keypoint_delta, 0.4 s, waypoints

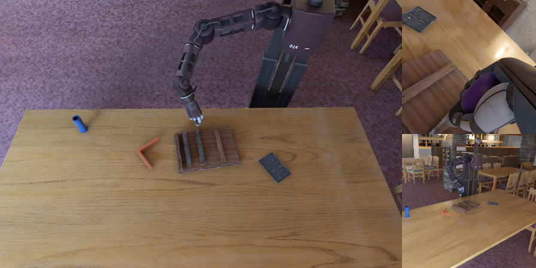R 7 1000 708, 16 98 8, 43 0 -90, 20, tips 13 23 104, 19 53 104, 5 58 105, -8 36 47, -18 35 43. Base. Camera 1180, 1 85 52, 100 -2 0

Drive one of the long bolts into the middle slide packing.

R501514501506499487492499515t503528488i499488495m500486495r500500500l500500500 B500500500
